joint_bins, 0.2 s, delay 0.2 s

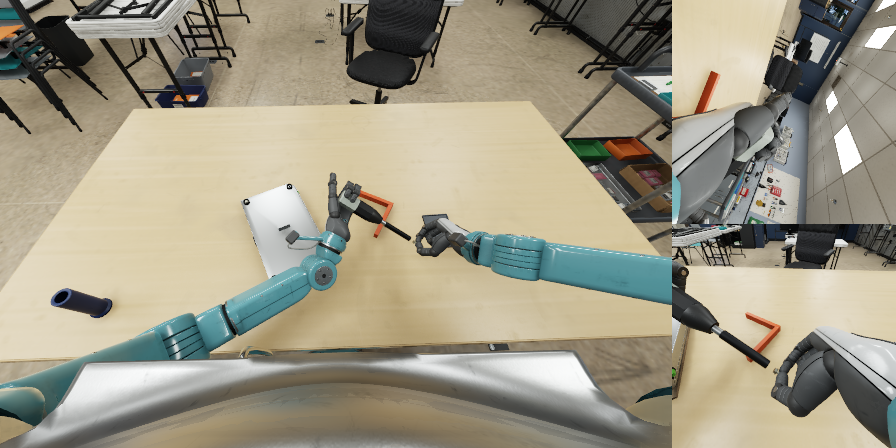R joints 54 71 -91 125 13 -37 121, 394 -206 847, 2 60 -80, 94 -29 -19, 0, tips 18 39 106, 19 51 108, 7 45 62. L joints 24 9 -62 82 66 39 108, 485 -61 990, 38 -48 79, -86 13 49, 0, tips 66 -94 80, 21 -39 76, 5 -37 73. Torso joints 328. Base. Head -1 58. Camera 130 -2 1369, 53 -1 -85, -2 -100 0

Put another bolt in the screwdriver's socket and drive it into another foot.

123 123 122 133 92 105 149 0 128 128 128 128 128 128 128 128 128 128 128 128 129 128 127 127 0 128 128 128 128 128 128 128 128 128 127 128 128 128 128 128
